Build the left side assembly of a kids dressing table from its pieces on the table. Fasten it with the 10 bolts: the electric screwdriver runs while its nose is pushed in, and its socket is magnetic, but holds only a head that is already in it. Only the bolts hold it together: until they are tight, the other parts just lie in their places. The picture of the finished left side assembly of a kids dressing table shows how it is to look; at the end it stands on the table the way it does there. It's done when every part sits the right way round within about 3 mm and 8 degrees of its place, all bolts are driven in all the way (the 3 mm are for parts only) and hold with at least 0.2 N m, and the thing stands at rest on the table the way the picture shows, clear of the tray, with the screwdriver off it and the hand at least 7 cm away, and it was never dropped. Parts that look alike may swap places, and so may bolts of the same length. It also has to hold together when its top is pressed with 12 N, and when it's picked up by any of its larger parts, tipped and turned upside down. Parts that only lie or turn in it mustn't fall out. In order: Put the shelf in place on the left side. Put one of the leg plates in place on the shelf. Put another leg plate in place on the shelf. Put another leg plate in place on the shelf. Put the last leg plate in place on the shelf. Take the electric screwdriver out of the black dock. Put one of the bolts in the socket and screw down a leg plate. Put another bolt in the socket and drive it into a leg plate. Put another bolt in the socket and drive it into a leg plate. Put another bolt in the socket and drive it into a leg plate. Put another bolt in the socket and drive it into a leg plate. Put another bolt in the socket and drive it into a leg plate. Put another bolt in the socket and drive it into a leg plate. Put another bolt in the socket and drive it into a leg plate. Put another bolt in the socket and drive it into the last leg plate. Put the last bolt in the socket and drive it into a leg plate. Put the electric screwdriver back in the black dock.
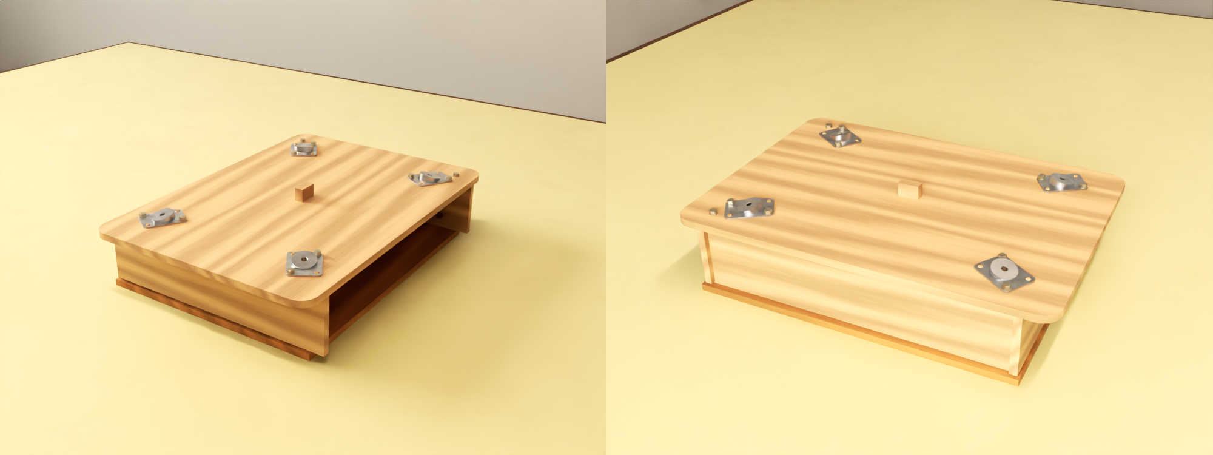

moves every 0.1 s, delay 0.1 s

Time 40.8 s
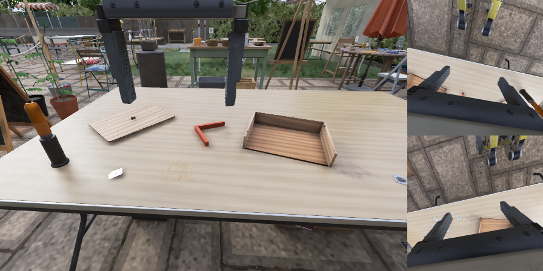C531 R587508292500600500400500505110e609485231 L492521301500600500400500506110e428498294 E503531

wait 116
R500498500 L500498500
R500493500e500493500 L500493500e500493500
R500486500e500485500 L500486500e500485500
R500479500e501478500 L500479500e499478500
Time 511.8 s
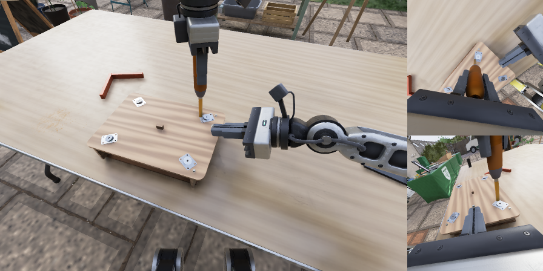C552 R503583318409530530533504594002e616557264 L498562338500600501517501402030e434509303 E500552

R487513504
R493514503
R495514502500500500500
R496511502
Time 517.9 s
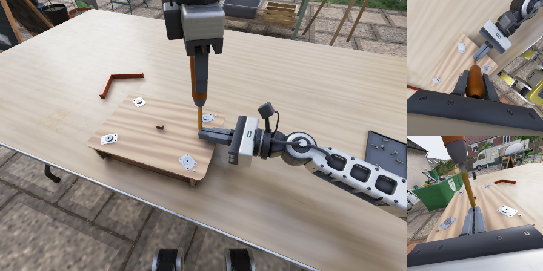C552 R498588319406512531531500595002e606577258 L498552319500600500517500402030e428503300 E500552

hold
L499500500
L498500499
L499500498
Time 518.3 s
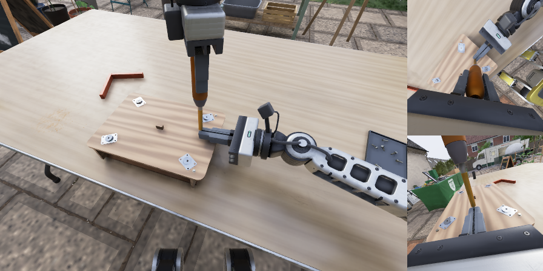C552 R498588319406513531531500595002e606576258 L498553319500600500517500402030e428503300 E500552

L501500498
L503500500
L503501502
L500501502
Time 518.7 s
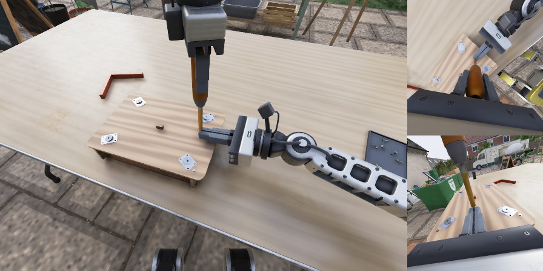C552 R498588319406512531531500595002e606576258 L498552319499600501517501402030e429503300 E500552

L497501501
L497500499
L499501498
L502501498
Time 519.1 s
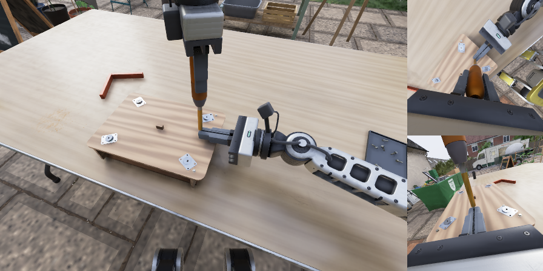C552 R497588319406513530531500595002e606576258 L498553319501600500517500402030e428503300 E500552

L503501499
L502501501
L501501502
L499501501
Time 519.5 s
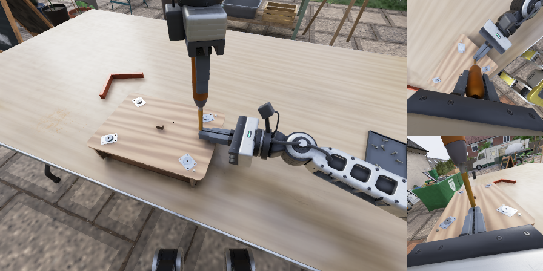C552 R498588319406513531531500595002e606576258 L498553319500600501517501402030e429503300 E500552

hold
hold
hold
L500503499
L500506499
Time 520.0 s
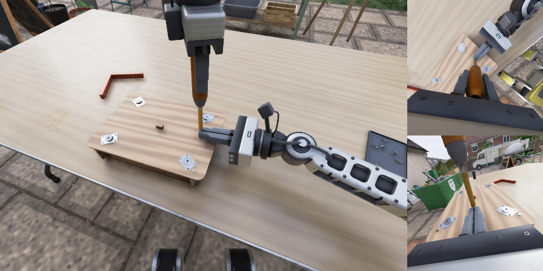C552 R498588319406513531531500595002e606576258 L498553319500600500517500402030e428503300 E500552

L500508500
L500508501
hold
L500503500
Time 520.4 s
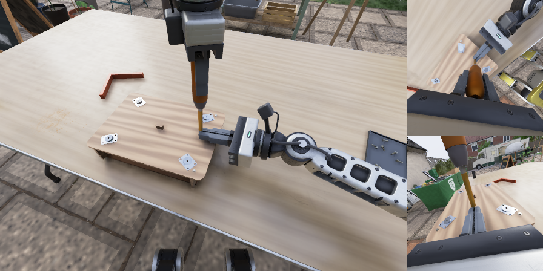C552 R498588319406513531531500595002e606576258 L498554319500600500517500402030e428504300 E500552

L500499500
L500496499
hold
L500500500
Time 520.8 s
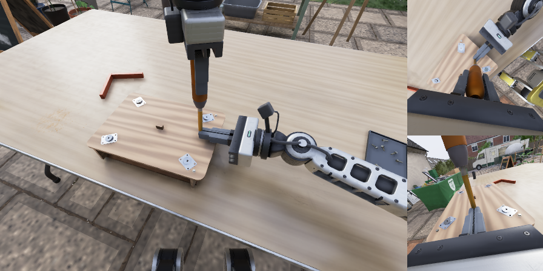C552 R497588319406512531531500595001e606576258 L498553319500600501517501402030e428503300 E500552

hold
hold
hold
hold
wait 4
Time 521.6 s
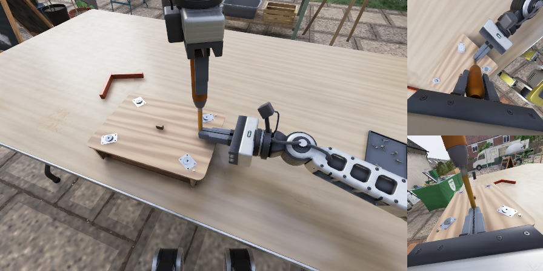C552 R497588319406512530531500595001e606577258 L498553319500600500517500402030e428503300 E500552

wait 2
R500499500500500500514
R500500500500500500511
hold
R502494499
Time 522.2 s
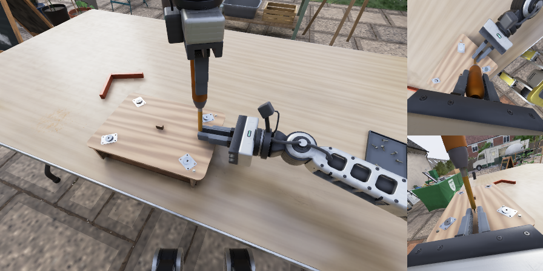C552 R497587319406512530531500595012e606576258 L498554319500600500517500402030e428503300 E500552

R505482498
R508469497
R512460496
R519457496495502499500e527452508 L503497505
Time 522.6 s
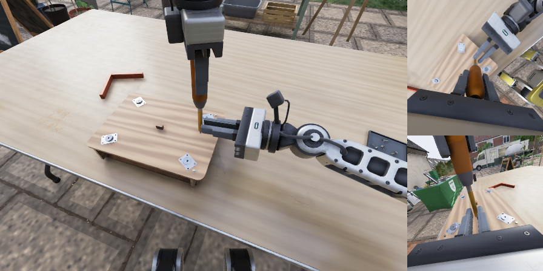C552 R501575318406512531531500595012e612567261 L498554319500600500517500402030e428503300 E500552

R528460497488504497503 L507495513e510497501
R536469499480505496500 L512495523
R542479500474507495500 L517497532
R546486500470508494496 L516503531
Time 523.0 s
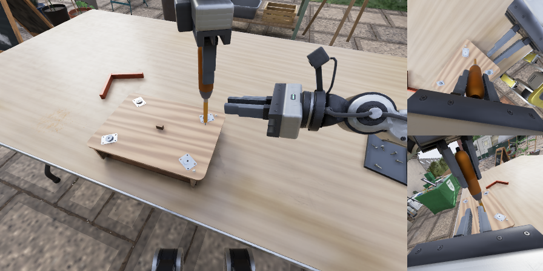C552 R514562317409524533537519591015e622548259 L502552326500600500517500402030e433503301 E500552

R548489500469509494495 L511506522
R548492500470511494500 L506509512
R547495499471512493500 L502511504
R548498499472514493500 L500509500
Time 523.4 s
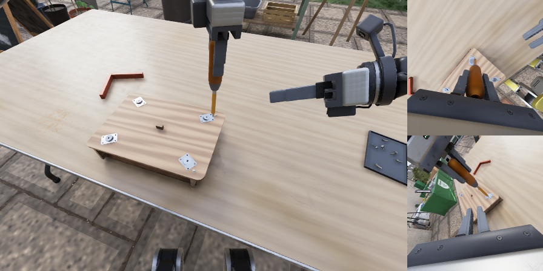C552 R538557317418550529556554563010e628533245 L506556335500600500517500401030e441506303 E500552

R548501500473516492500
R548503500473518492500
R548504500474519492500
R548504500476519491500 L500499500
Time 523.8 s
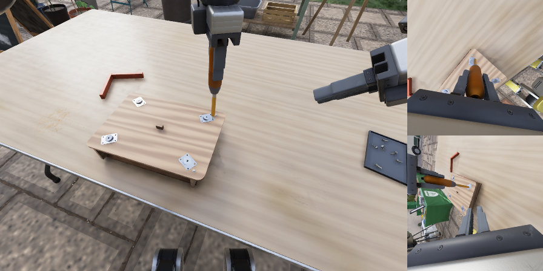C552 R556558317431567526572564526010e629529240 L506557334500600501517501402030e441507303 E500552

R549504500477521491500
R549504500478522490500
R549503501480523489500
R549504501481524489500
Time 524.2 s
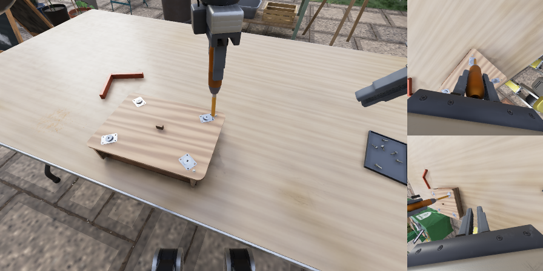C552 R578559316449583520581555480010e629528239 L506557335500600501517501402030e441507303 E500552

R550505499482525489500
R551508499484526488500
R551511500486527488500
R550514500487527487500
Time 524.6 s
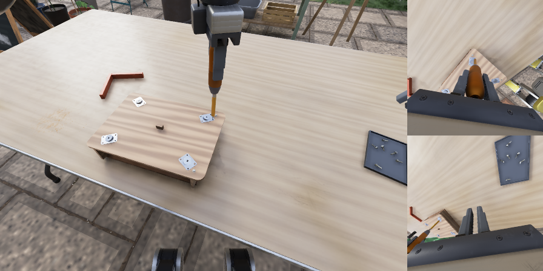C552 R600561316470595513572531438010e629528240 L506557335500600501517501402030e441507303 E500552

R550516500489528487500
R546520500491526487500
R540524499492522488500
R530527500493516491500
